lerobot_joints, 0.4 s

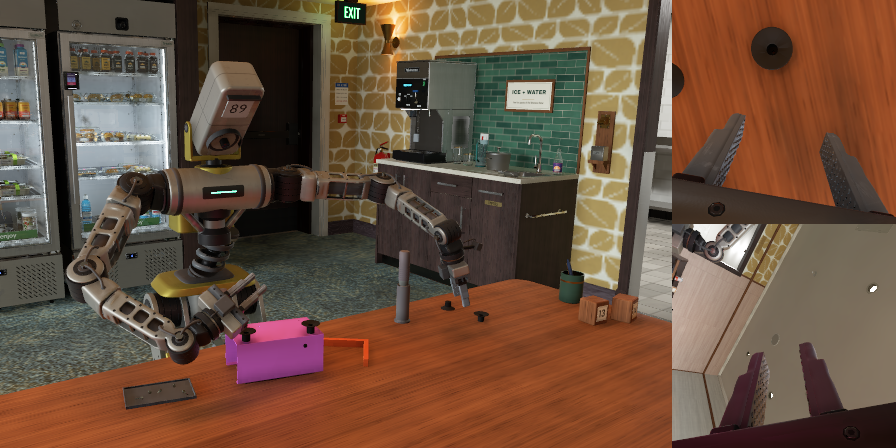R joints 51 36 -75 70 9 79 104, 451 -63 998, -14 87 48, -66 -44 61, 27. L joints 79 78 -97 75 -106 70 70, 403 610 850, 1 31 -95, 92 -37 -11, 64. Torso joints 404. Base. Camera 1692 -629 1411, -83 52 -20, 53 85 2
{"right_j1.pos": 50.6, "right_j2.pos": 35.9, "right_j3.pos": -75.0, "right_j4.pos": 70.0, "right_j5.pos": 8.9, "right_j6.pos": 78.5, "right_j7.pos": 104.4, "right_grip.pos": 25, "left_j1.pos": 78.6, "left_j2.pos": 78.2, "left_j3.pos": -97.5, "left_j4.pos": 75.0, "left_j5.pos": -106.4, "left_j6.pos": 70.5, "left_j7.pos": 70.0, "left_grip.pos": 58, "t1.pos": 404.2, "forward.pos": 0.0, "left.pos": 0.0, "turn_left.pos": 0.0}

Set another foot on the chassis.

{"right_j1.pos": 50.6, "right_j2.pos": 35.9, "right_j3.pos": -75.0, "right_j4.pos": 69.9, "right_j5.pos": 9.0, "right_j6.pos": 78.6, "right_j7.pos": 104.4, "right_grip.pos": 25, "left_j1.pos": 74.6, "left_j2.pos": 79.0, "left_j3.pos": -96.6, "left_j4.pos": 64.5, "left_j5.pos": -103.8, "left_j6.pos": 59.8, "left_j7.pos": 66.8, "left_grip.pos": 63, "t1.pos": 404.2, "forward.pos": 0.0, "left.pos": 0.0, "turn_left.pos": 0.0}
